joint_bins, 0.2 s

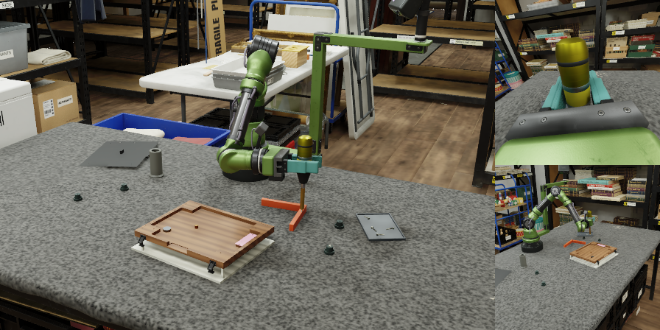R joints -39 40 -24 111 64 125 -15, 333 347 205, -19 98 4, 98 19 10, 43. Camera 1615 794 731, -84 -41 -36, -44 90 1

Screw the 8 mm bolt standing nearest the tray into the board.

135 131 126 122 126 130 130 92
